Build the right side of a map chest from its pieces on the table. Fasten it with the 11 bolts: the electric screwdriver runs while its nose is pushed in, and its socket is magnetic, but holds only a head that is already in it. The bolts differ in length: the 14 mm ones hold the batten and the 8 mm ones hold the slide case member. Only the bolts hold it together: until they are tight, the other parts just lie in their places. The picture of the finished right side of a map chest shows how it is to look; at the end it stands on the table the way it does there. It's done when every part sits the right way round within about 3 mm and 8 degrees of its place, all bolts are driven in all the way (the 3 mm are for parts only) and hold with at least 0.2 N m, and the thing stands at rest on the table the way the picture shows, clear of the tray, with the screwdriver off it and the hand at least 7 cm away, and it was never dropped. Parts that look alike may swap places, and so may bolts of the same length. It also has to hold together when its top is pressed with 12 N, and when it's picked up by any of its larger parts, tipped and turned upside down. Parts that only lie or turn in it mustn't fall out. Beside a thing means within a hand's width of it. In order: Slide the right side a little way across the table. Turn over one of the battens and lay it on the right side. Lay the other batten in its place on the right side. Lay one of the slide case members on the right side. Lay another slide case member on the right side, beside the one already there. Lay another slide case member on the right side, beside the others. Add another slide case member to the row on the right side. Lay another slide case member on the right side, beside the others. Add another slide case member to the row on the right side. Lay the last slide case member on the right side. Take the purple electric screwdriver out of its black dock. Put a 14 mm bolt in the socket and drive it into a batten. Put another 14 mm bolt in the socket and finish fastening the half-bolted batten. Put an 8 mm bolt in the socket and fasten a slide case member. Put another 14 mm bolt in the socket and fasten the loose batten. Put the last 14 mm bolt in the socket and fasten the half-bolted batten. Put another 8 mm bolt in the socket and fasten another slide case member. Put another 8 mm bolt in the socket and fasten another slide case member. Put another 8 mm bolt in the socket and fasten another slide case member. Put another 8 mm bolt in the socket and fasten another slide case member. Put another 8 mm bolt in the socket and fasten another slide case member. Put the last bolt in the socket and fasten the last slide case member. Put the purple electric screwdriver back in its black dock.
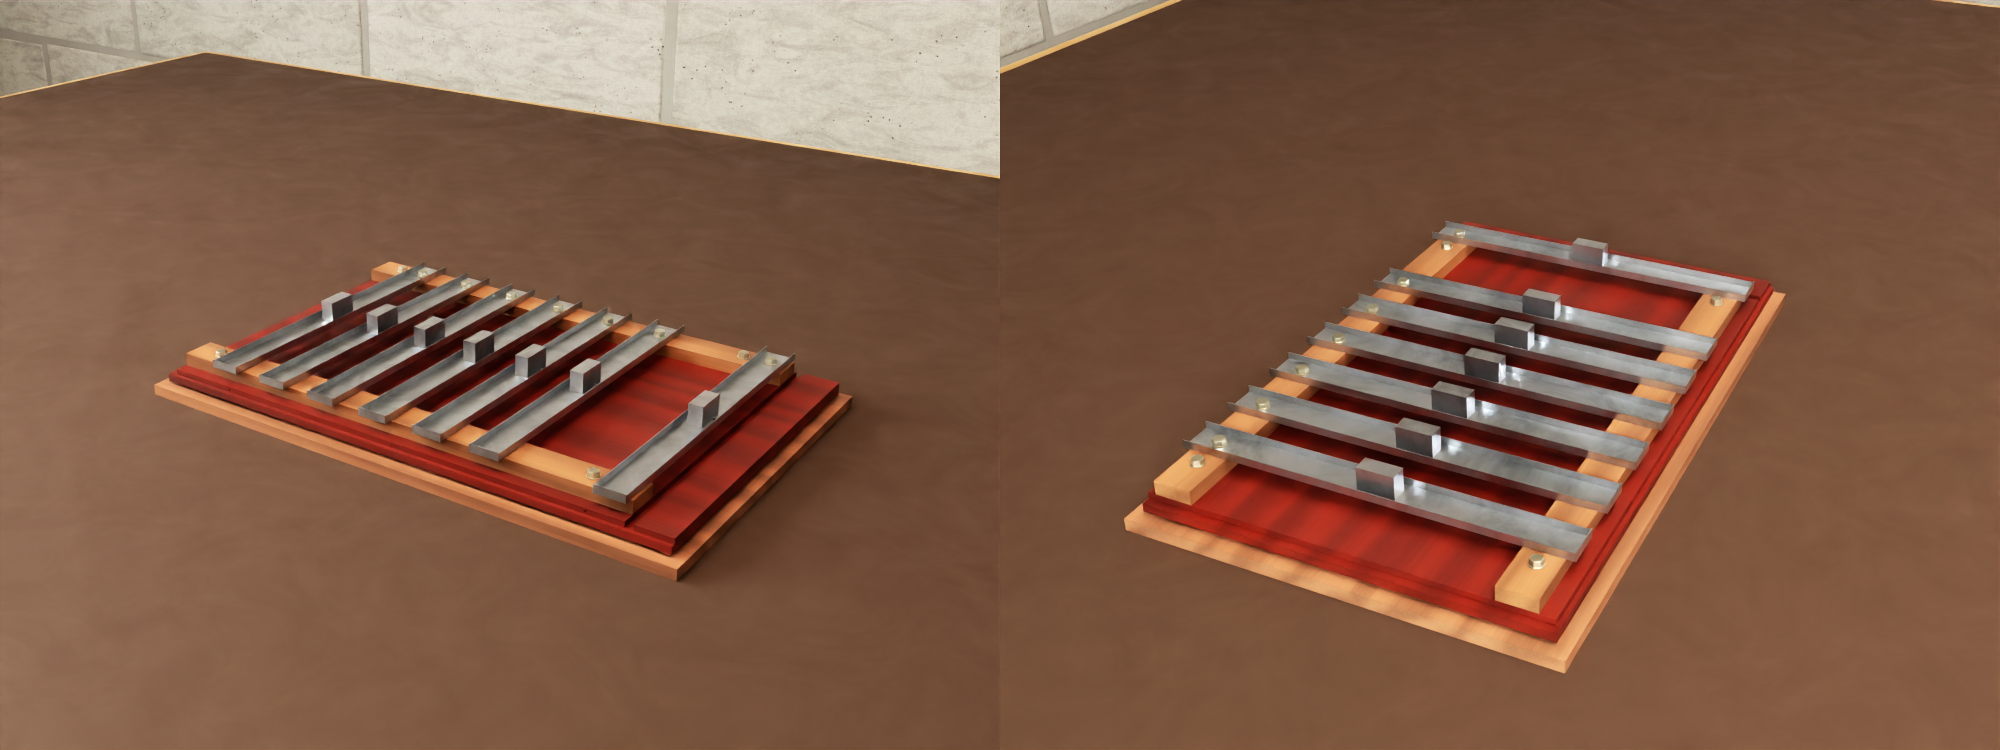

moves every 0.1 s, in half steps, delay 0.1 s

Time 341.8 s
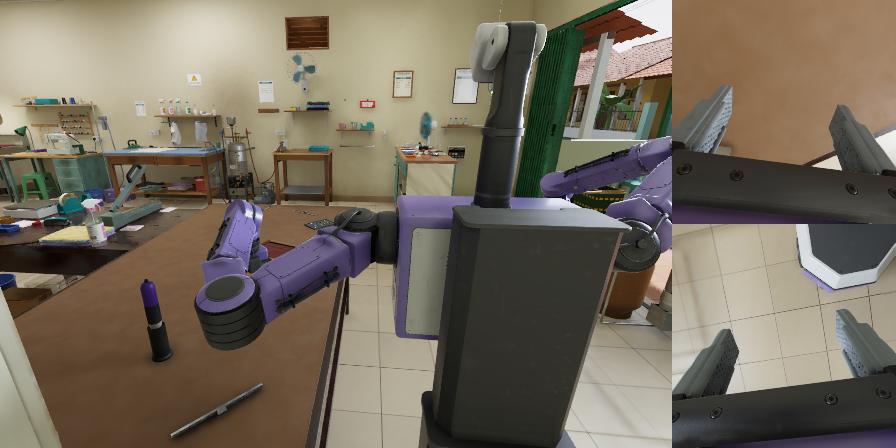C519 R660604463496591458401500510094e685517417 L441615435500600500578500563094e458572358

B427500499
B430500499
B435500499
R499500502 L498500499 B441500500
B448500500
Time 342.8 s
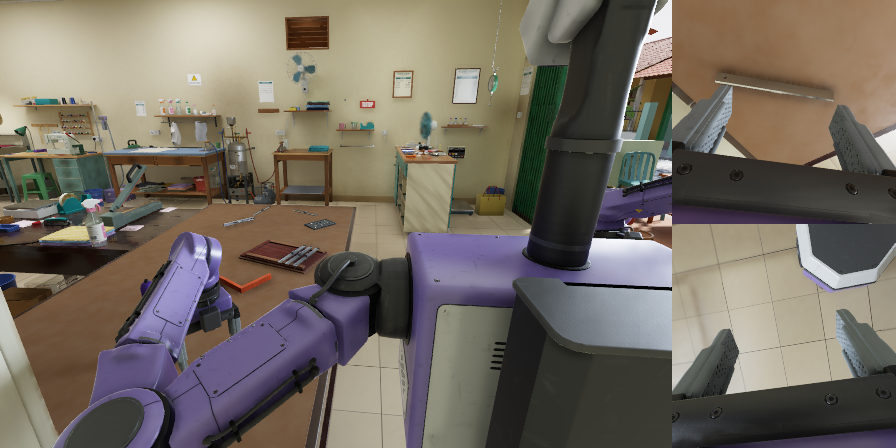C519 R655603409496591458401500511094e679517361 L435615382500600500578499563094e452572302

hold
hold
hold
hold
hold
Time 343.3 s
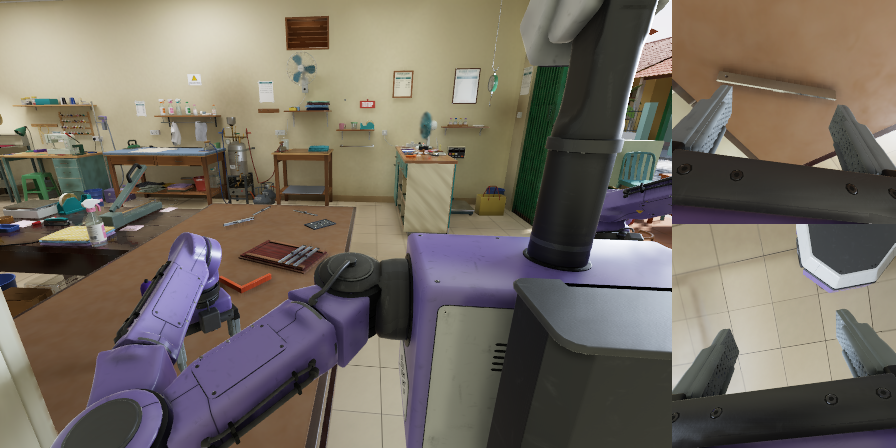C519 R655604409495591458401500511094e679517359 L435615382500600500578500563094e452572301

hold
hold
hold
hold
hold
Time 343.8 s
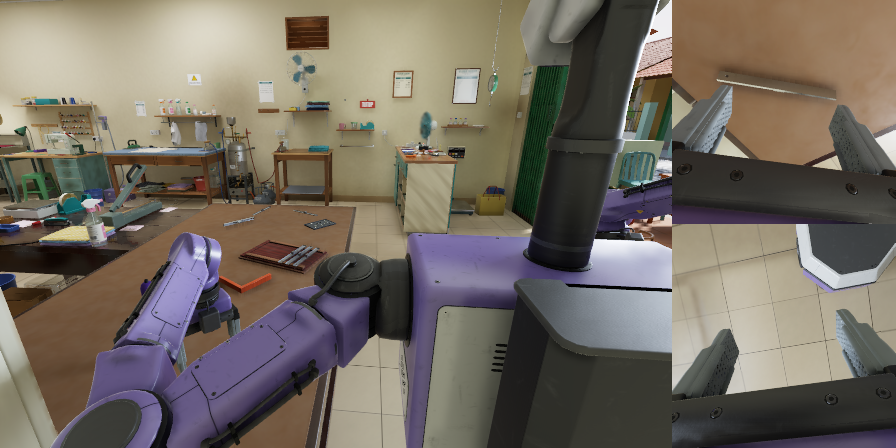C519 R655604409496591458401500511094e679517359 L435615382500600500578500563094e452572301

hold
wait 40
B498500500
B488500500
B473500500
B462500500
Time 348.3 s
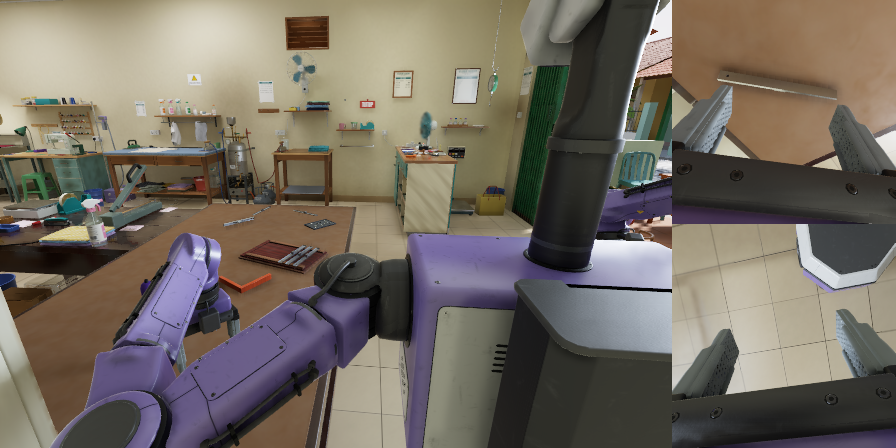C519 R654604408495590458401500511094e679517358 L435616381500600500578500563094e451572299

B463500500
B475500500
hold
hold
hold
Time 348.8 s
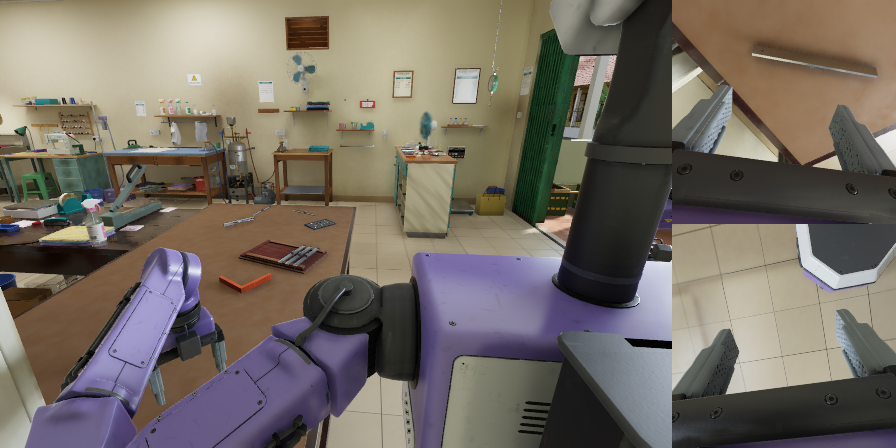C519 R653603392496591459401500510094e677517344 L433615365500600501578499563094e450572285

hold
hold
hold
hold
hold
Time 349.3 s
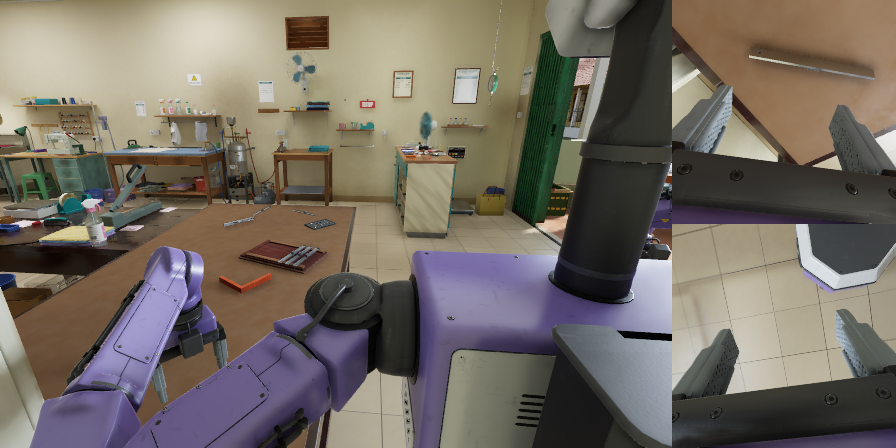C519 R653603394496591458401500510094e677517344 L433615366500600500578500563094e450572286

hold
hold
hold
hold
hold
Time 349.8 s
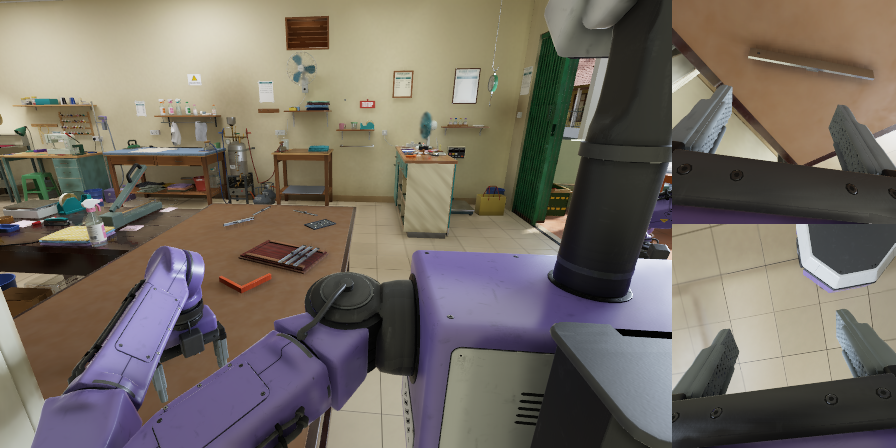C519 R653604394496591458401500511094e677517344 L434615367500600500578500563094e450572286

hold
hold
hold
hold
L500502500500496500460e500494500
L500506500500486500460e500480497
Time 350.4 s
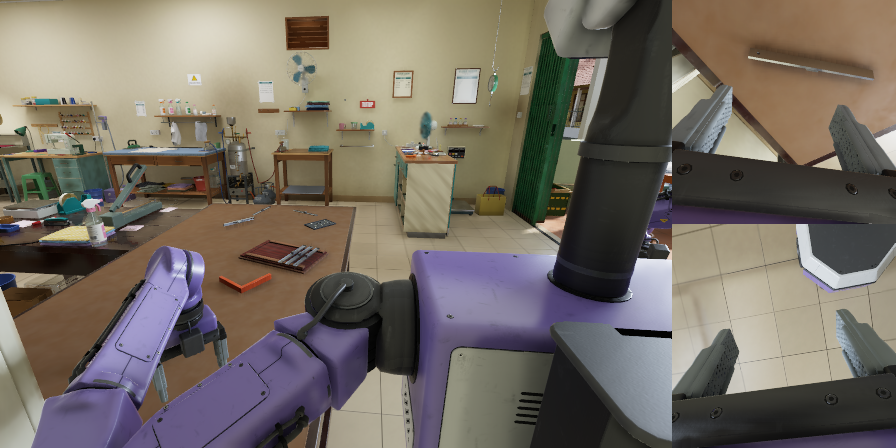C519 R653604394496591458401500511094e677517344 L434615367500600500578500563094e450572286

L501512498500470500460e499454494
L500522497500452500460e499424492
L501528496500434500460e499418494
Re498502499 L501534496500422500500e501438498
L502536497500414500500e501470498
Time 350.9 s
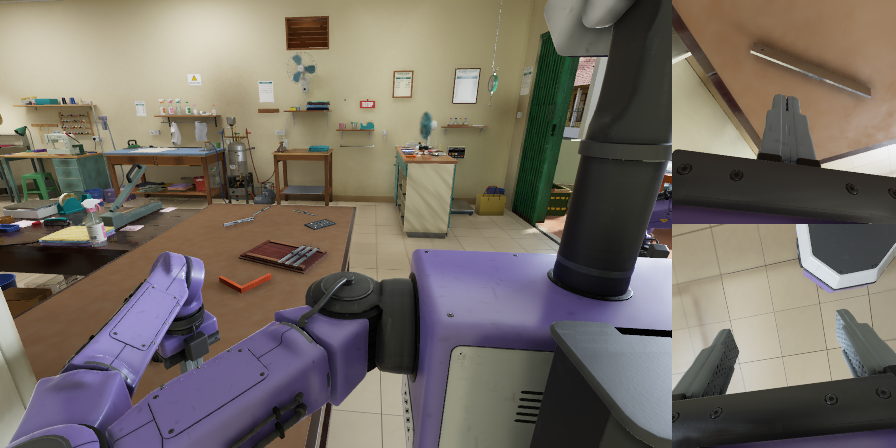C519 R653604394496591458401500511094e677517345 L434619366500600500561500579000e450562285

Re498508496 L502540497500410500500e501496498
L502536497502410501500
L501538496502410501500e502518497
L501542496502410501500e501520498
L501542496500410500500e500516500
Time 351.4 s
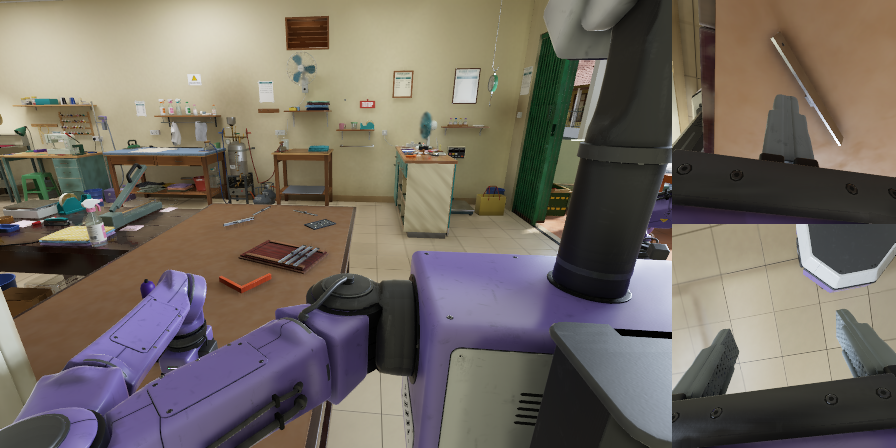C519 R653604394496591458401500511094e677517344 L434627365500600500501500600000e450560285

L501542496500416500500
L500544497500424500500
L501544498500440500500e499522502
L503546500500458500500e494506508
L502540501500476500500
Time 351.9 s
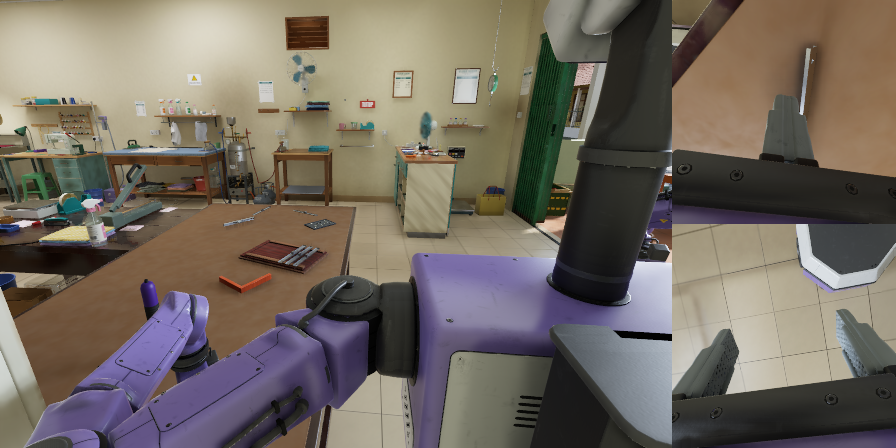C519 R653604394496591458401500511094e677517344 L435636365500600500445500584000e450565285

L496532505e489496512
L491520508
L486508512
L484500518
L483498520
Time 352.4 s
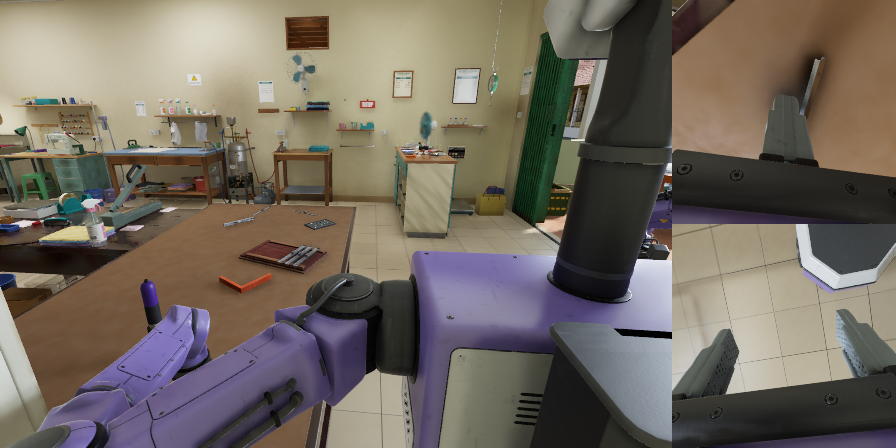C519 R653604394495591458401500511094e677517344 L434642366500600500436500577000e448565287

L483500522500500500530
L483500522
L483500522
L484500521
L488498516
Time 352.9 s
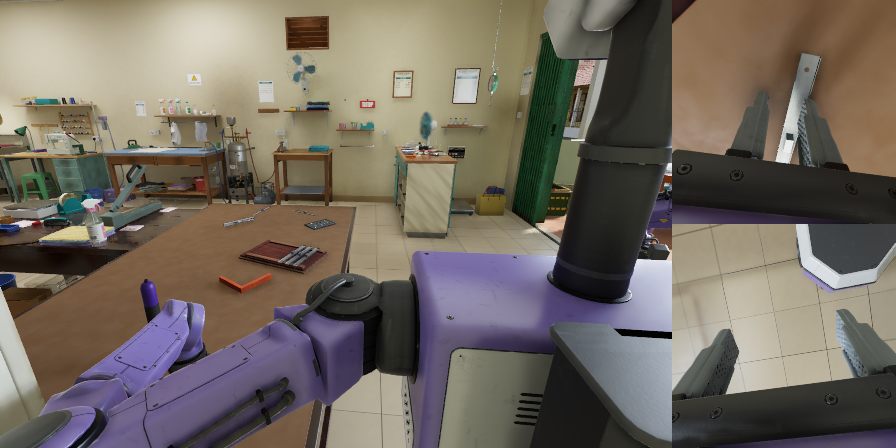C519 R653604394496591458401500511094e677517344 L430642370500600500436500577030e444566291

L492498511
hold
L496500502
hold
hold
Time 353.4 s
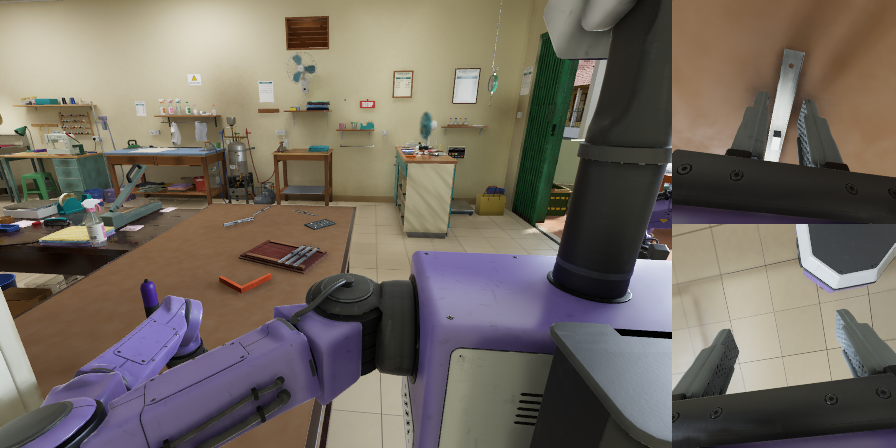C519 R653604394496591458401500511094e677517344 L428642373500600500437500577030e443566293

hold
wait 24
L501504498500502500500
L503508500
L503510500
L502512501
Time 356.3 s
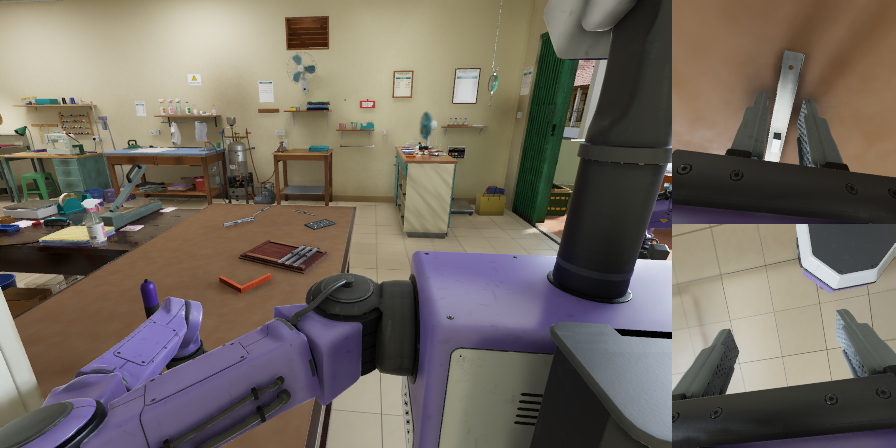C519 R653604394496591458401500511094e677517344 L428643373500600500437500578030e443567294

L500510500
L498510499
L500510497
L501510498
L500500500
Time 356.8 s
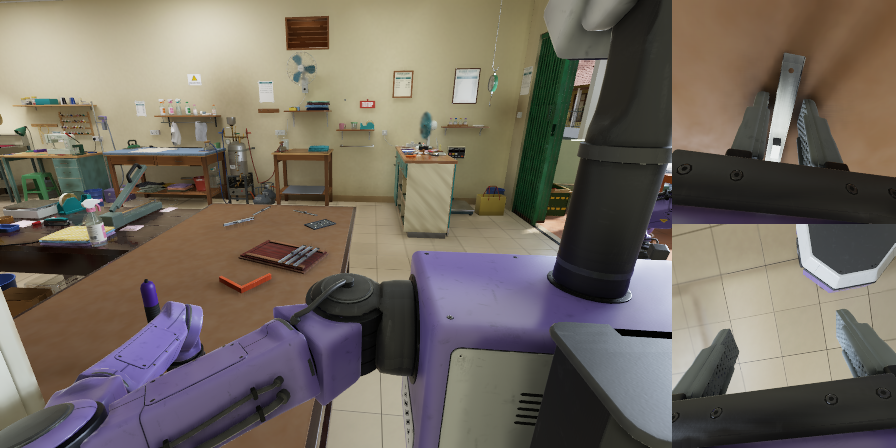C519 R653604394495591458401500511094e677517344 L428645372500600500437500578030e442567294

hold
hold
hold
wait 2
L500500500500500500470
hold
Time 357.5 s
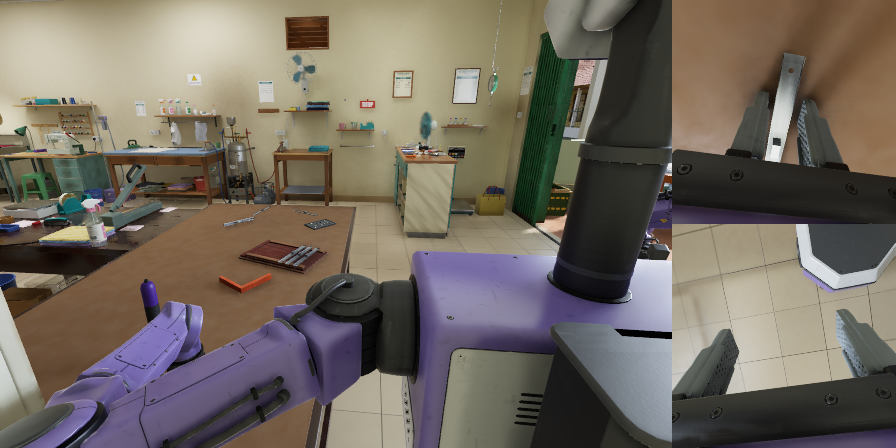C519 R653604394496591458401500511094e677517344 L428645373500600500437500578030e442567294

hold
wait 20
L500494500
L500484500
L500466500
L499448502500498500500
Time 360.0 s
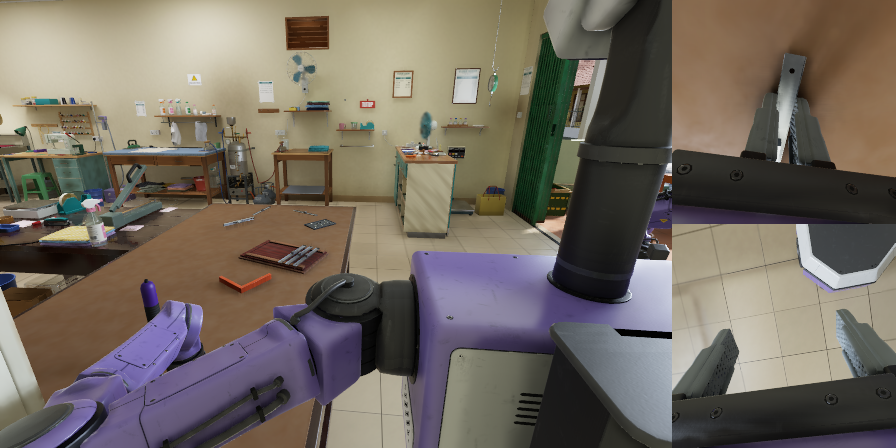C519 R653604394496591458401500511094e677517344 L428644373500600500437500578016e443567294

L492440504500486500500
L483442510500474500500
L471454518500456500500
L462466527500446500500
L462478527500446500500
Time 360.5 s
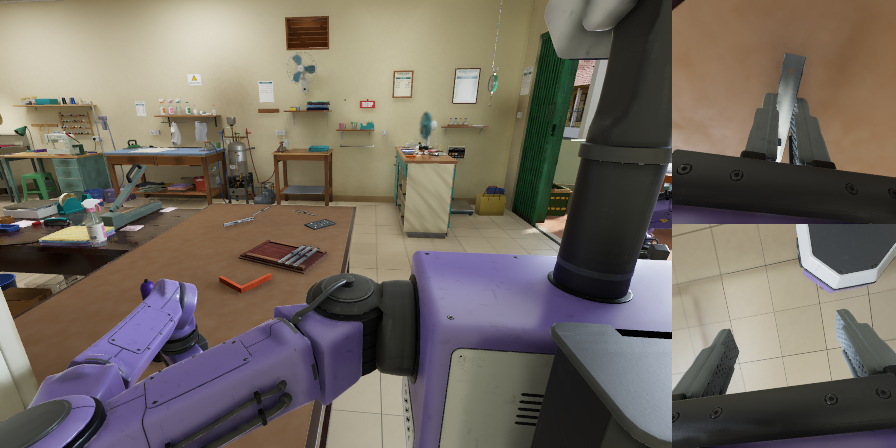C519 R653604394496591458401500511094e677517344 L426633374500600500428500569016e443565293

L469488521500456500500
L482494511500472500500
hold
L497498500
hold
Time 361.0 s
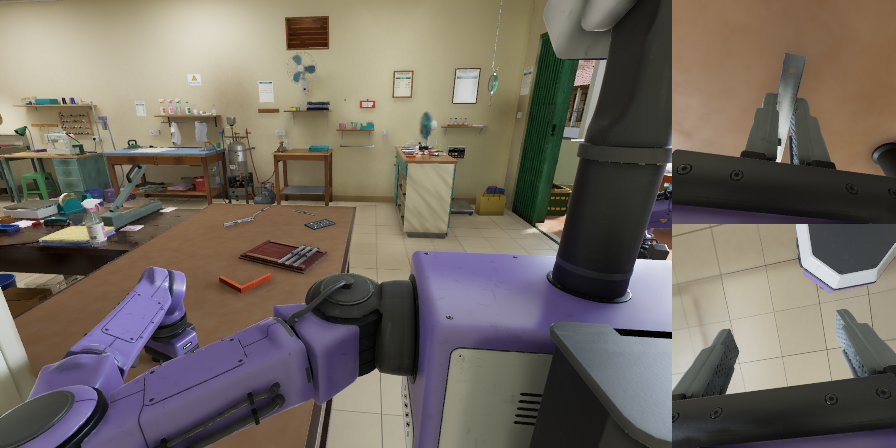C519 R653604394496591458401500511094e677517344 L420630378500600500411500546016e440567297

hold
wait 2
B502500500
B508500500
B515500500
B522500500
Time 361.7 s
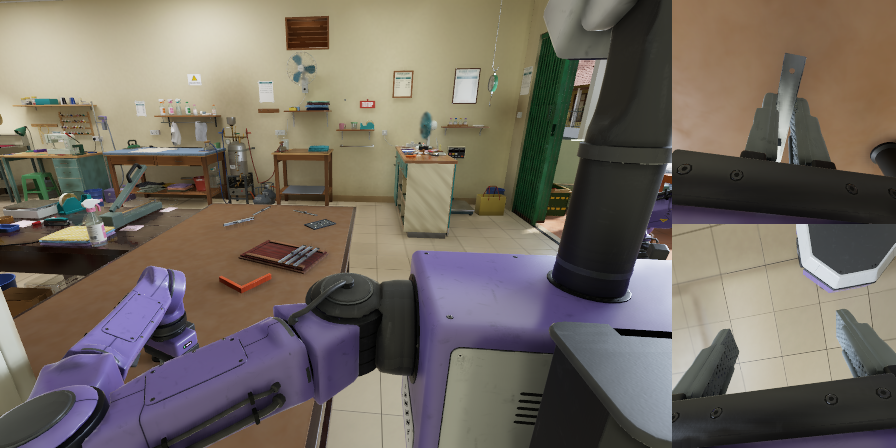C519 R653603395496591458401500511094e677517345 L420630378500600500411500545016e440567298

B529500500
B536500500
B542500500
B548500501
L500500500 B553500501
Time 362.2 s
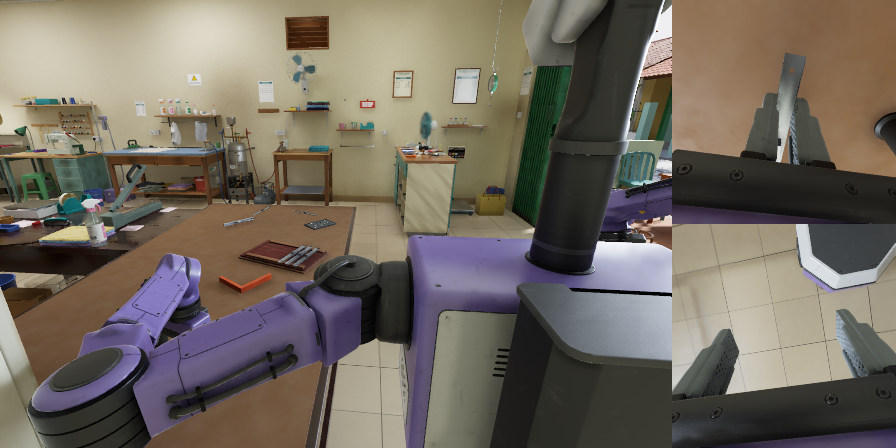C519 R655603410496591458401500511094e679517361 L422630394500600500411500546016e442567314

B559500501
L500500503 B563500500
L500500503 B568500500
B571500500
B574500501
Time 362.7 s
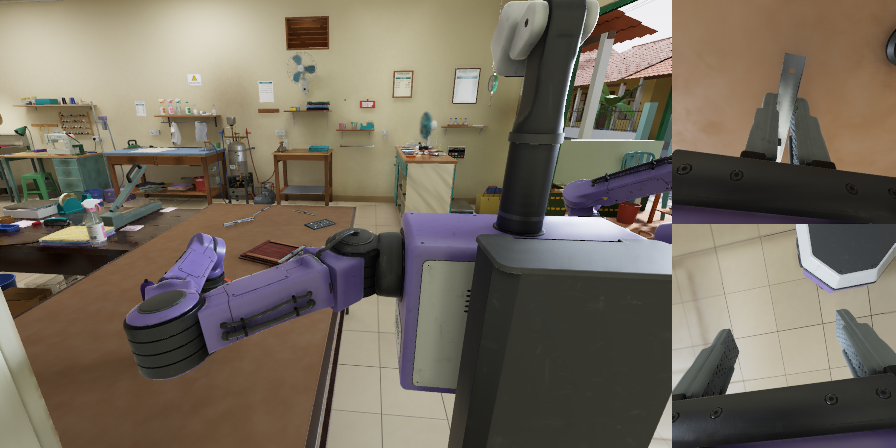C519 R658604440496591458401500510094e682517390 L425630423500600500411500545016e445567343

B576500501
L500500497 B578500501
L500500500 B579500500
B579500500
B579500500
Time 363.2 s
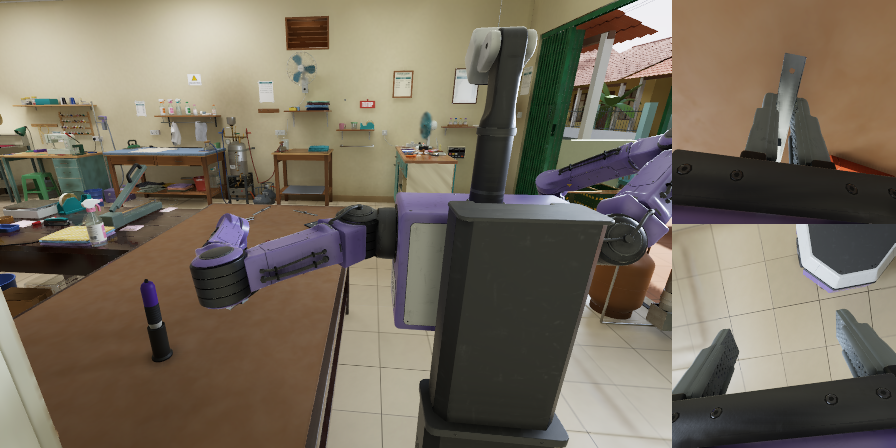C519 R662604478496591458401500510094e686517429 L429630461500600500411500545016e450567381

B578500501
L500500497 B577500501
B574500501
L500500500 B571500500
B568500500
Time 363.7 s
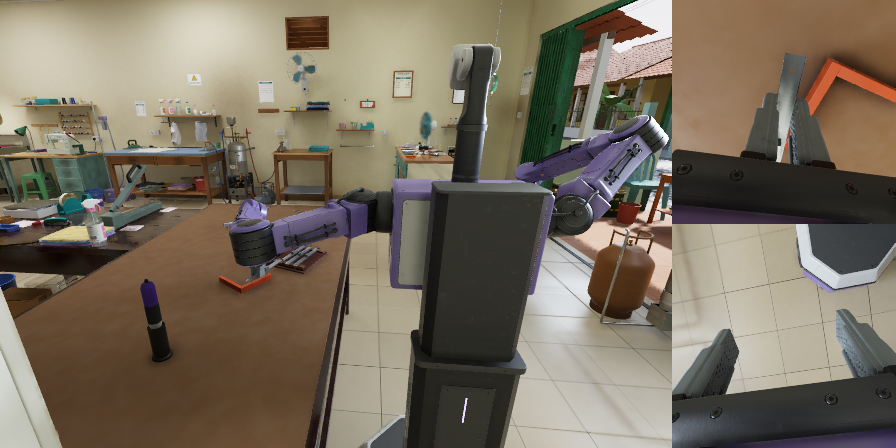C519 R666604517496591458400500510094e690517468 L433630500500600500411500545016e454568419

B564500500
B560500501
B555500501
B549500500
B543500500
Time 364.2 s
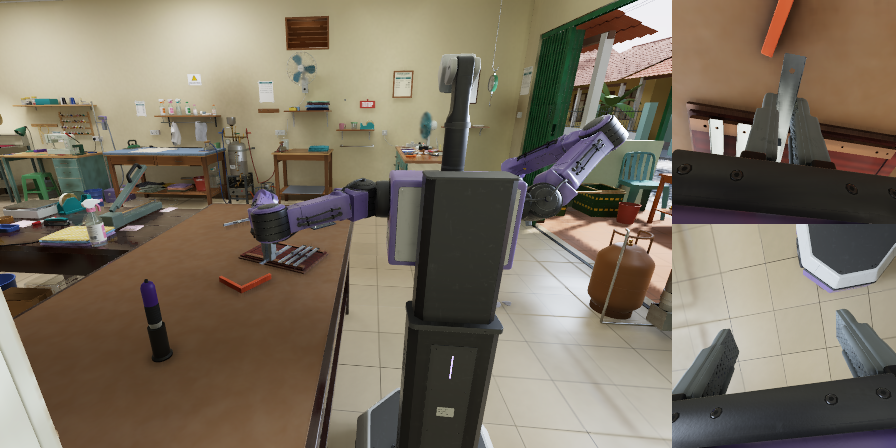C519 R669604549496591458400500510094e694517499 L436630531500600499411500545016e457568451

B537500500
B530500500
B523500500
B516500500
L501498496 B510500500
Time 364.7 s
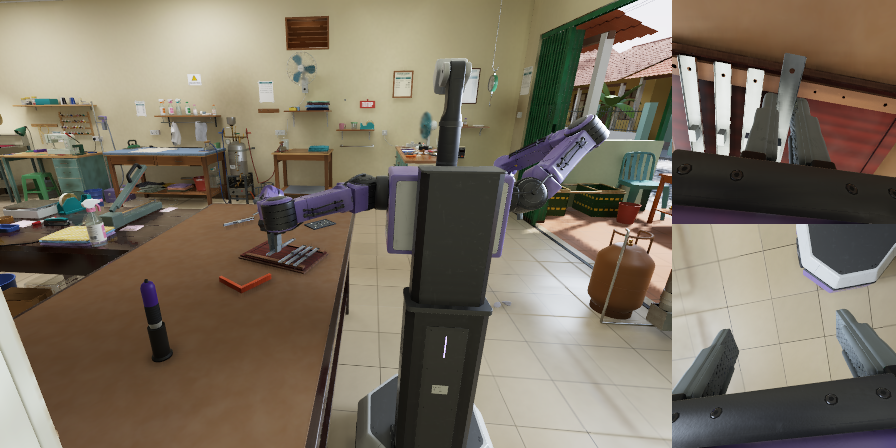C519 R671604567496591458400500510094e696517517 L438630549500600499411500545016e459568468

hold
hold
hold
hold
hold
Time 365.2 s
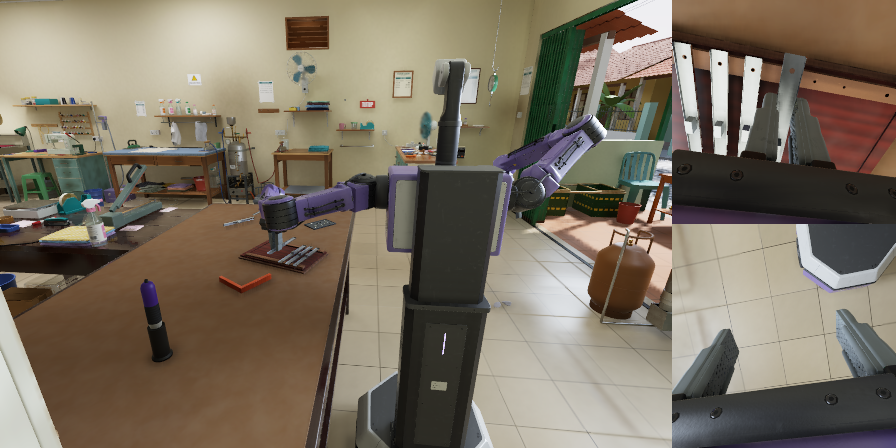C519 R671604569496591458400500510094e696517519 L439630551500600500411500545016e459568471

hold
hold
hold
hold
hold
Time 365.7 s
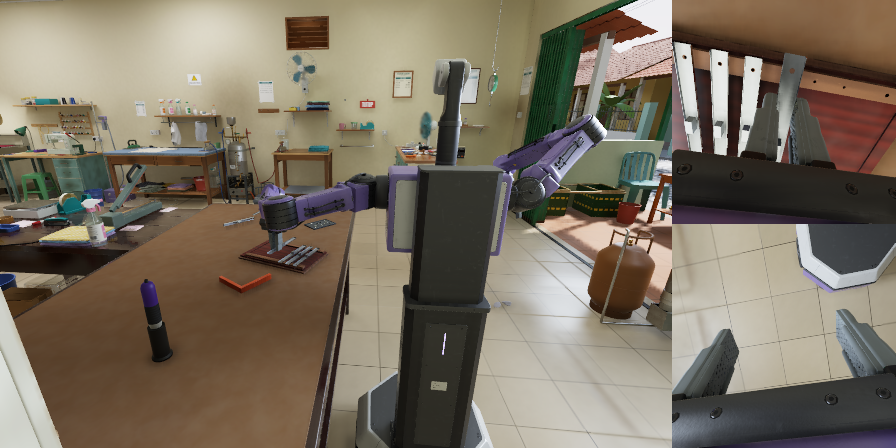C519 R671604569496591458400500510094e696517519 L439630551500600500411500545016e459568471

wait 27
L503506502
L507514508
L511526516
L514536521500502500500
L513538520
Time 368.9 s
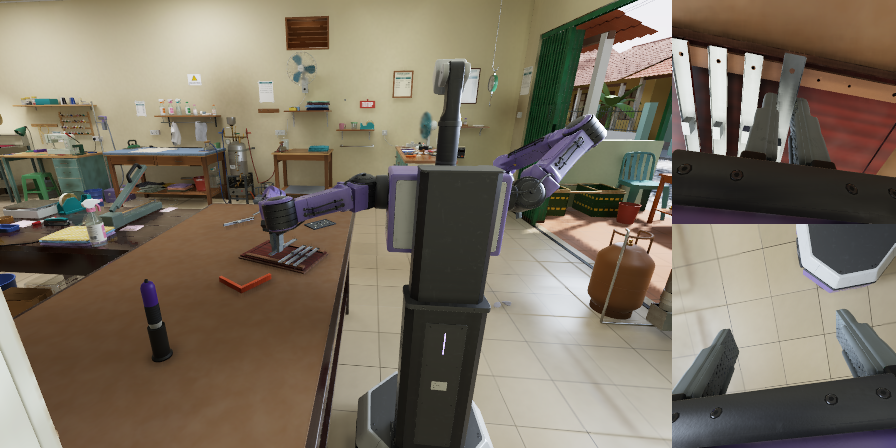C519 R671604569496591458400500510094e696517519 L440633552500600499411500545016e459568471

L510536513
L506526505
L503518502
L500510500
hold
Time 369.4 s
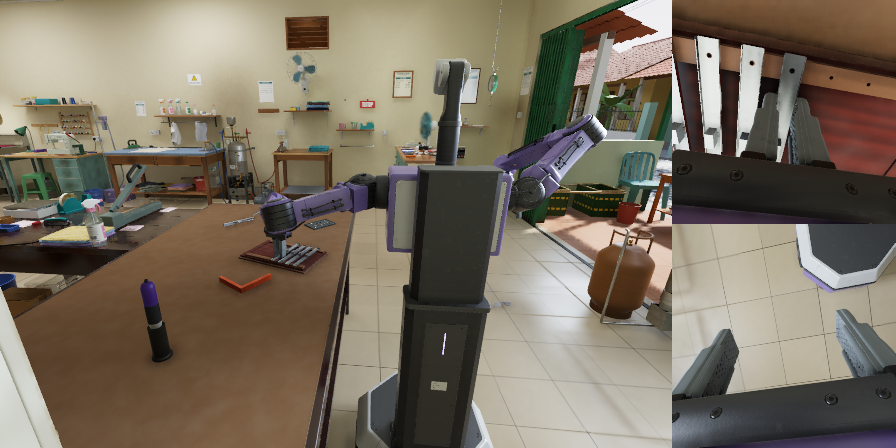C519 R671604569496591458400500510094e696517519 L442639554500600499411500546016e458570474

hold
hold
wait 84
L500500500500500500514
L500500500500500500504
hold
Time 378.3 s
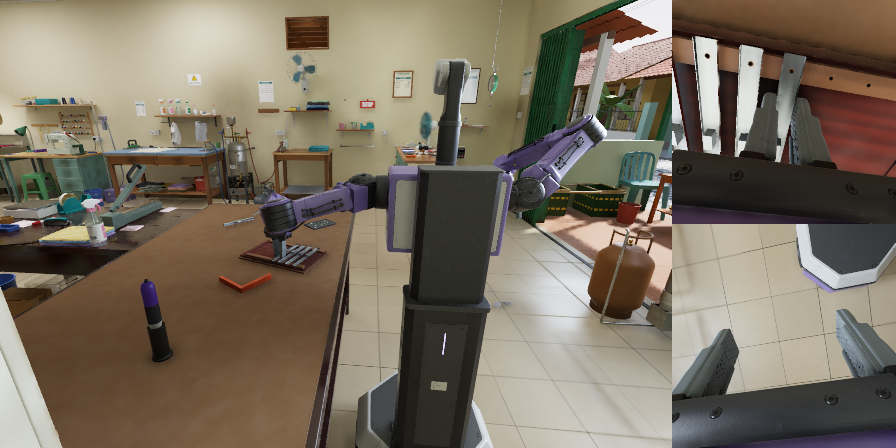C519 R671604569496591458400500510094e696517519 L441639554500600500411500546030e458571474

hold
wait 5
L500496500
L500490500
L502480501
L500468500
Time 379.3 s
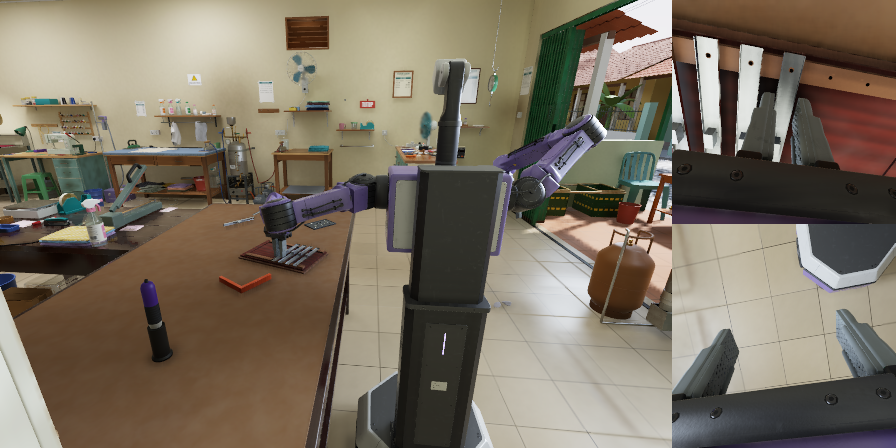C519 R671604569496591458400500510094e696517519 L441638554500600500411500546020e458571474

L494454498500504500500
L486444492497510500500
L466444482494526501500
L442448471490542500500
L416458459488562499500
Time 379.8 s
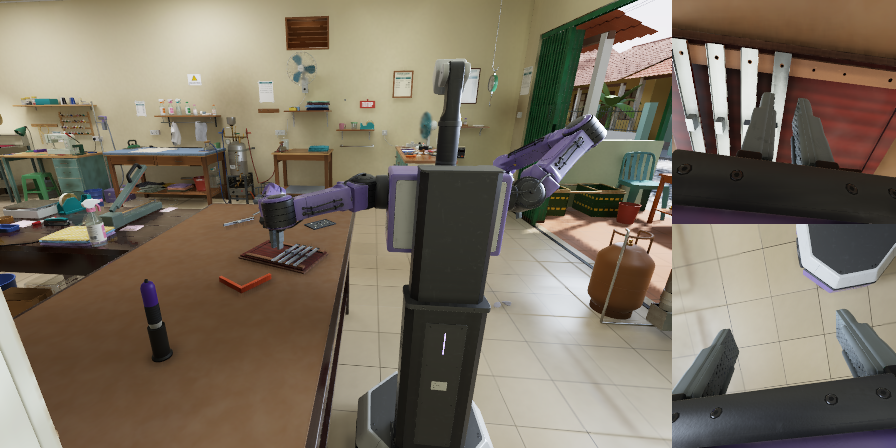C519 R671604569496591458400500510094e696517519 L438628553499600498415500553020e458567473

L395466450484576501540
L384474445483584502540
L378476443482586504540e494446518
L375478440482588507539
L373480439484588511500
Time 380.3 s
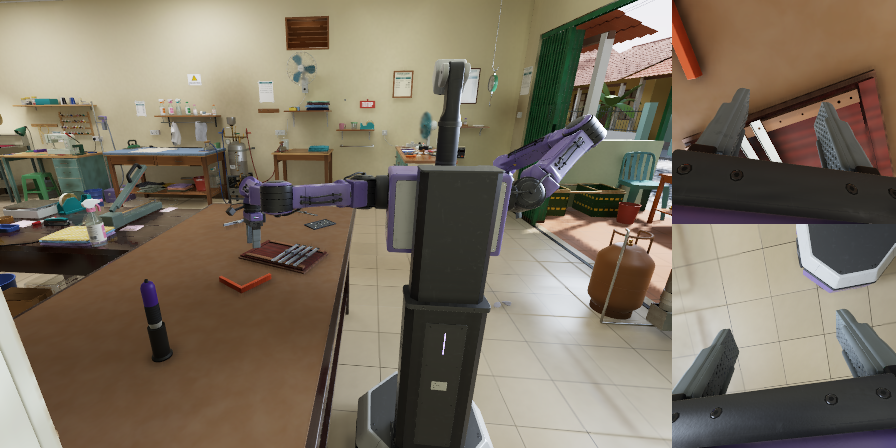C519 R671604569496591458400500510094e696518519 L413621541494599487462510592092e456555476

L373482439486588512500
L372486441488588513500
L371488445488586516500
L373490449491586518500
L373492452493586520500e500506497
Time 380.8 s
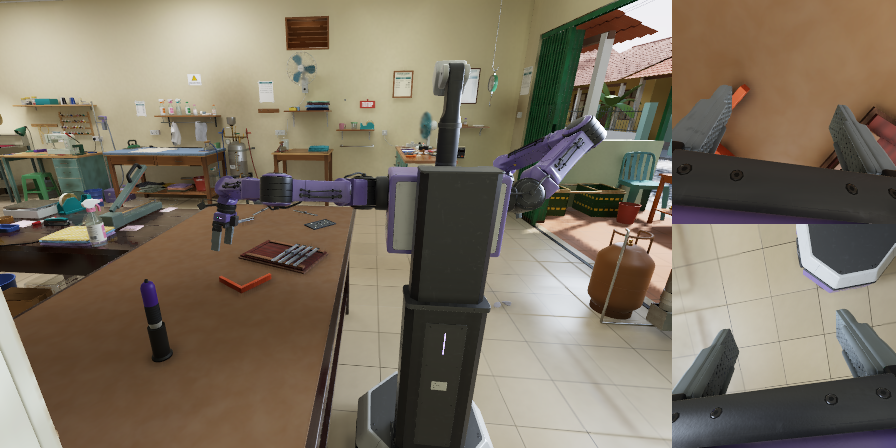C519 R671604569496591458400500510094e696518519 L389618530479597487517517597094e456552477

L376492451496584519500
L390494457497576518500
L407496464499562514500
L435498476500544510500
L462498487500526507500
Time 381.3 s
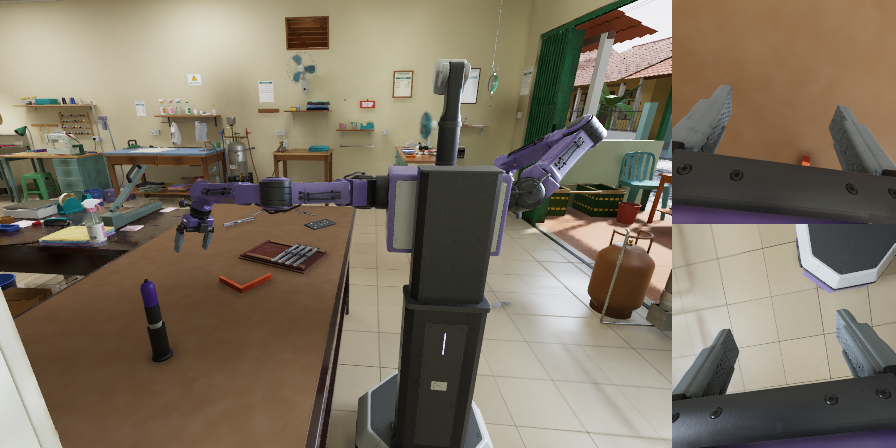C519 R671604569496591458400500510094e696517519 L365617521465594500563523574094e456555477

L484500495
hold
hold
hold
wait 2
B501500500
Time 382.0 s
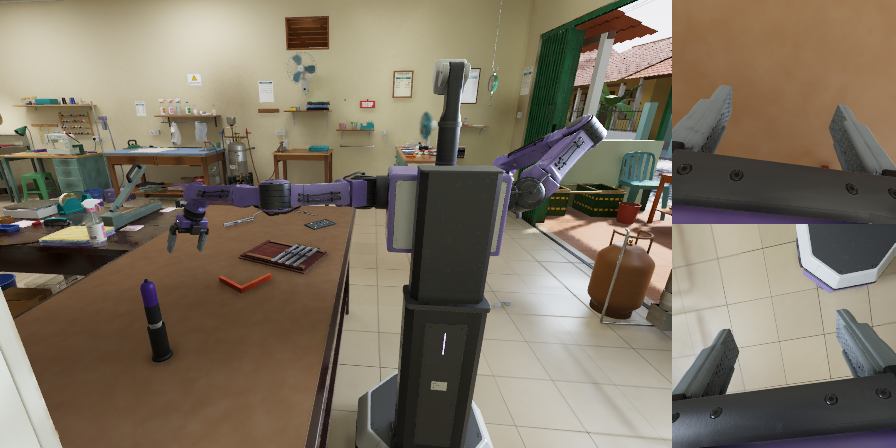C519 R671604569496591458400500510094e696517519 L362617520463593503568525569094e455557478

B509500500
B525500500
B541500500
B552500500
B554500500
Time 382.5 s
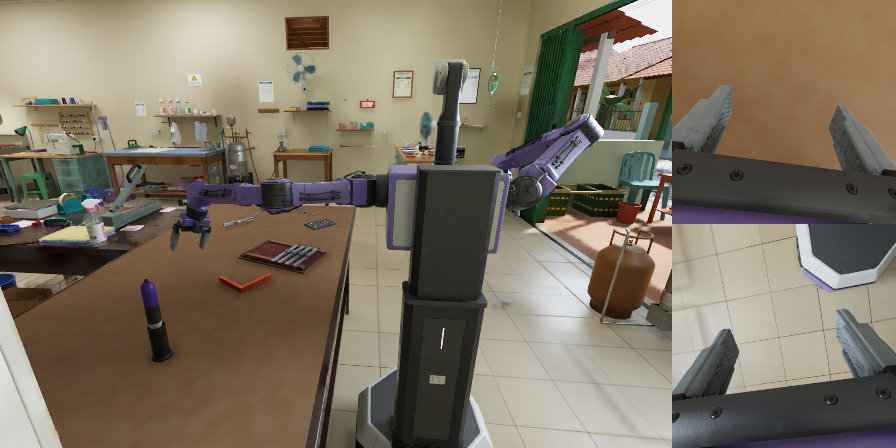C519 R672603576496591459400500510094e697517528 L363617527463593504568525569094e456557486

B548500500
B535500501
B518500501
R498496493 L498500489 B510500501
L498498489 B516500503
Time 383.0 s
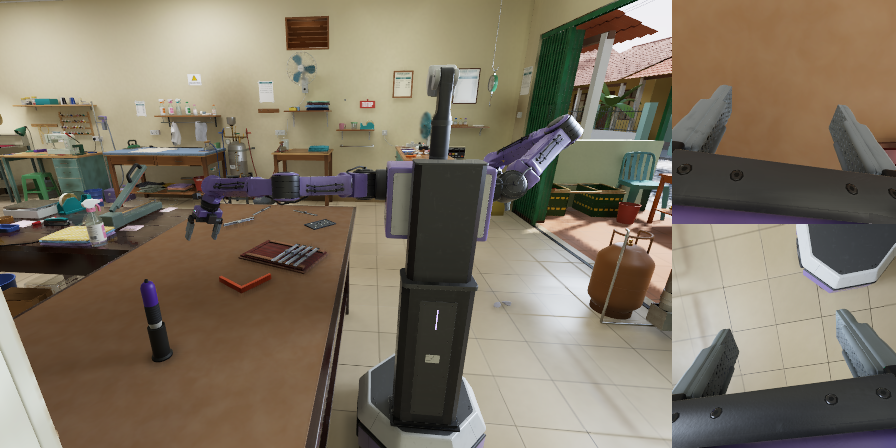C519 R674604598496590457400500510094e699517548 L365617549463593502568525569094e458557507

R496498502 L498498489 B530500506
R495504516500498500500 L499500494 B544500508
R494506521 L499502494499498502500 B554501510
R495504514500496500500 L498500486 B562501512
R495500506 L498500479500496500500 B567501513
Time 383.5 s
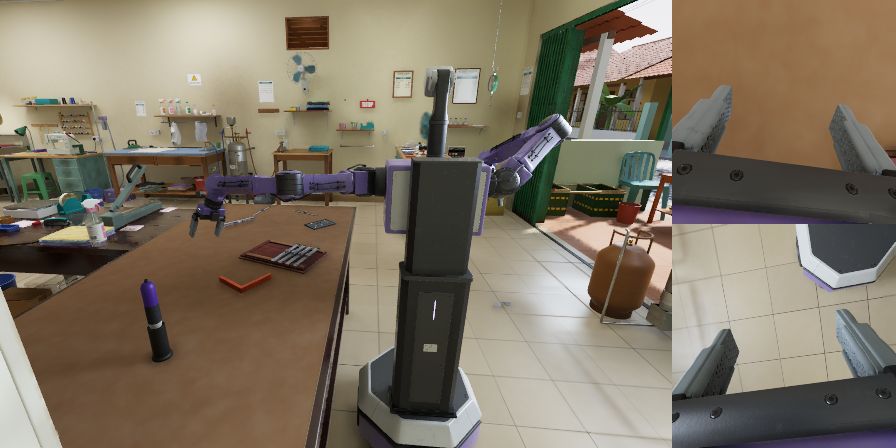C519 R673604620497591458400500506094e699517575 L366617559463593502566525571094e461557524

R496498502500498500500 B569501511
R498500506 B567501512
B563501511
R501500498 L500500500 B555501510
R503498492 L499500502 B545500508
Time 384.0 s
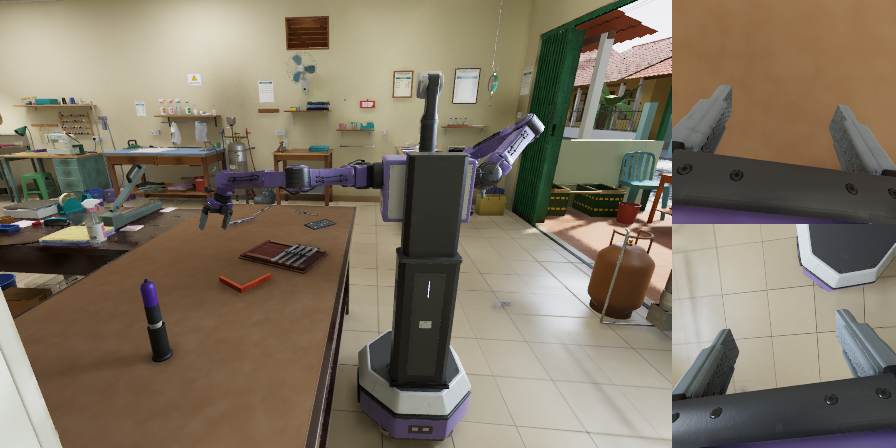C519 R671604655499591458400500501094e699517607 L367617579463593500562525574094e464557546

R504498491500502500500 L501500506 B533500505
R507498488 L500498513500502500500 B520500503
R506498489 L500498513500502500500 B510500502
R507498488500502500500 L501498516500504500500 B511500499
R507498488 L501500516 B522500496
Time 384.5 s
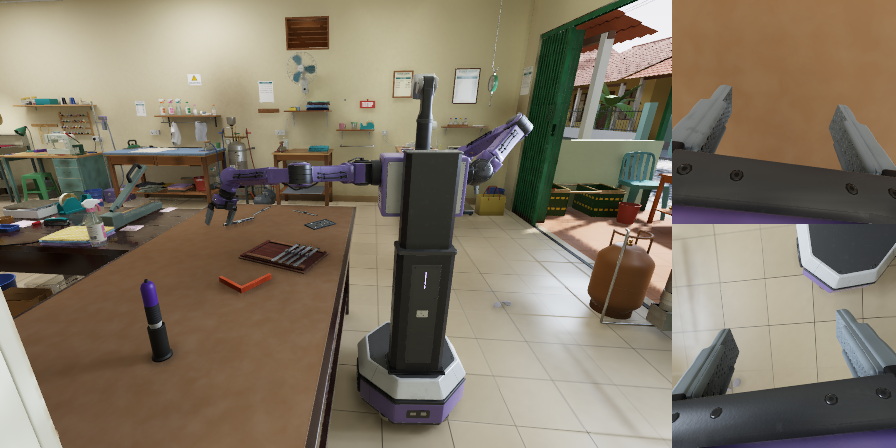C519 R670604671500590457400500500094e699517623 L367617593463593499562526575094e464557560

R509502494500504500500 L502500527500504500500 B537500493
R512506501 L504500538500504500500 B550500490
R511504498500504500500 L504500538500504500500 B559499488
R509500494 L502500527 B565499487
R507498490500502500500 L501500518500502500500 B568499486
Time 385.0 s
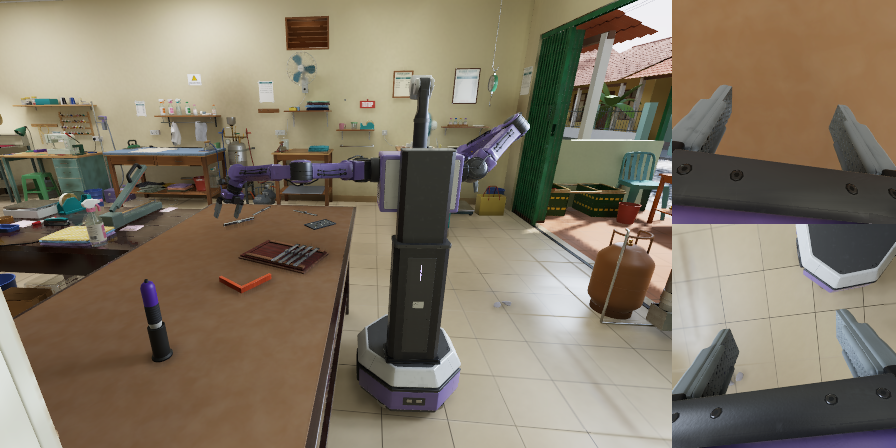C519 R675604685498591458400500505094e702517637 L368617622463593501565525572094e463557584

L500500507 B568499488
R502502501 L501500506 B565499488
L501498498 B559499489
R497500500 L500498490 B550500491
R496498499 L499498484 B538500493
